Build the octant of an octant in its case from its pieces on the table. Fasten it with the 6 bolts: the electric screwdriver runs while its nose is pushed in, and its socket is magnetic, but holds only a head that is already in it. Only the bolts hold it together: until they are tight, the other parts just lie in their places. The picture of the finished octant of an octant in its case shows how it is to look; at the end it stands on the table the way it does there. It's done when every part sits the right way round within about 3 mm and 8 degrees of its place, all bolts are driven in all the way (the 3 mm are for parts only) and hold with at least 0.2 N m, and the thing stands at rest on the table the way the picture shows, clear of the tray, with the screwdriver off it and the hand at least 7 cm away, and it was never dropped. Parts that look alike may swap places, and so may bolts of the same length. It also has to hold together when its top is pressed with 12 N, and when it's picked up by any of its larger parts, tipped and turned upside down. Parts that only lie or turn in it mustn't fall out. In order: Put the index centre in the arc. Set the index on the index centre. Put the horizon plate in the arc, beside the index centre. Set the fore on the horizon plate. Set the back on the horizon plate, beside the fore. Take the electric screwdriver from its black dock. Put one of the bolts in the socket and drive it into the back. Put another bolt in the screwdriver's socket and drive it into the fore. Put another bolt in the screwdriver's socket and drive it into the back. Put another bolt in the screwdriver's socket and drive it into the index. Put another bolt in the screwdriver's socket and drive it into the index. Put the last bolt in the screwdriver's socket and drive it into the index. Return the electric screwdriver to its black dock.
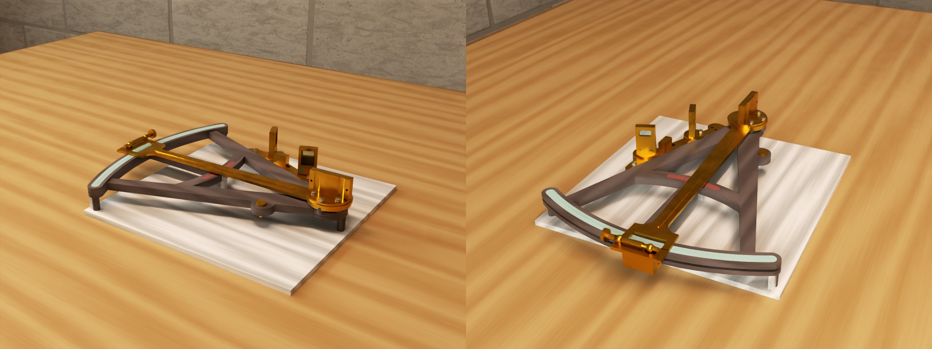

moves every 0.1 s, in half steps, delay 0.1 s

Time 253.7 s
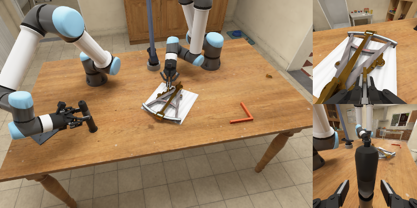C546 R396682408570535562566500425068 L504702482490566425401500514006

L500506500
hold
hold
hold
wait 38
L498502500
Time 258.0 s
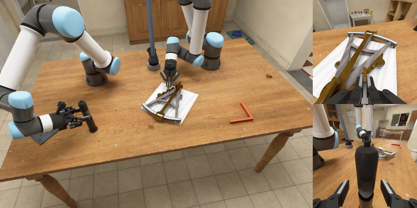C546 R396682408570535562566500425068 L504702482490565425401500513006

L498502500502500498515
L498502500502500500513
L500502500500500500500
hold
L500502500
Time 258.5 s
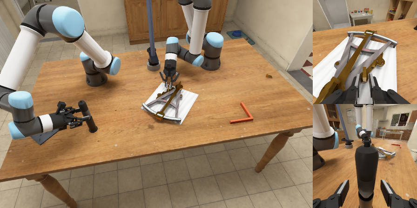C546 R396682408570535562566500425068 L504702482490565425401501513019

hold
hold
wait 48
L500498500
L501496504
L503490508
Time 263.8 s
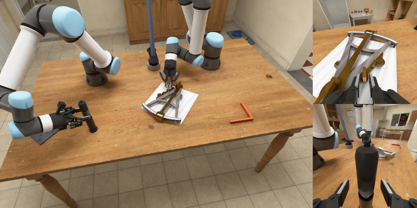C546 R396682408570535562566500425068 L504702483490565425401501513019

L504482515
L507476519502498498500
L517470523505494497500
L529466524509492493505
L545462526514488490500
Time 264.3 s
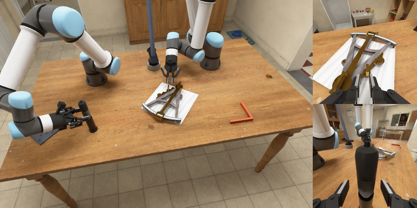C546 R396682408570535562566500425068 L507696487493567426401502511020

L559458528518484488497
L570452532522480487500
L580450533524476485500
L588448534528474486500
L592452533530474488500
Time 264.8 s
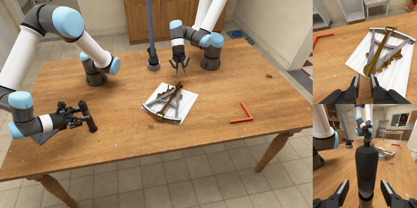C546 R396682408570535562566500425068 L525684496513579440401513495022

L594456535532474490500
L594460537531474492504
L594464535531474494500
L596468533533472496500
L603474532533472498500
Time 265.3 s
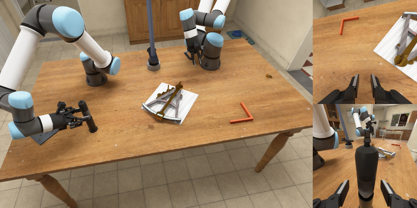C546 R396682408570535562566500425068 L551673505528590468405522478026

L605480532532472500500
L607484533532472502500
L607490531531472506503
L607494527531472508500
L604498524531472510504
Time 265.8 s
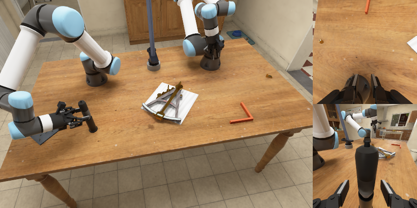C546 R396682408571535562566500425068 L579669514528596502412527461030

L604502522529472512500
L604504518526472514500
L607506515526472516500
L605508512524472517500
L604510510522472519500
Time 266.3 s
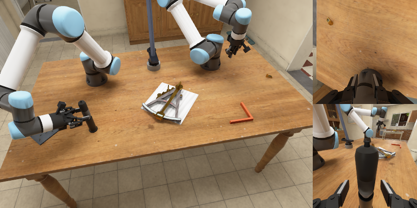C546 R396682408570535562566500425068 L607670519509595531420526446031

L604514508521472521503
L604520506519472523500
L605524502517470523500
L605530500515470524500
L603536500515470526500
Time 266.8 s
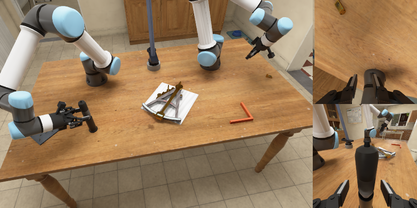C546 R396682408570535562566500425068 L635675521477586546432520429034

L599540497513470526500
L596542495509470525500
L592546492506468527500
L588548494504470527500
L583550495502470527500
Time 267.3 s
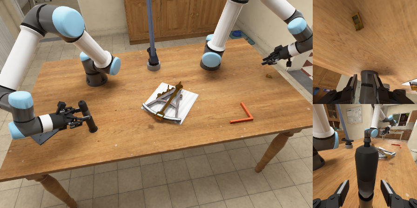C546 R396682408570535562566500425068 L662686519444572541451512413034

L575548496501472524500
L567548495501474522500
L560544492499476522500
L556544491497476520500
L547542494498478518500
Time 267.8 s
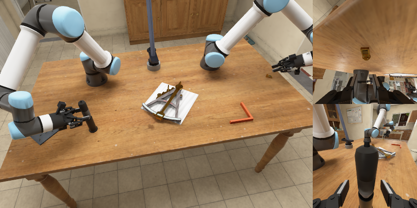C546 R396682408570535562566500425068 L681699518421556525472504404034

L537540497498480516500
L520536499498486512500
L506532499497492508500
L496522499498496502500
L494514501
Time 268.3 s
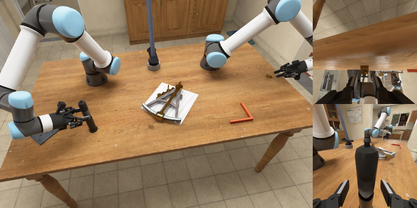C546 R396682408570535562566500425068 L687708517413547513485500401034

L494508501
L498504500500500500500
L500500500
hold
hold
hold
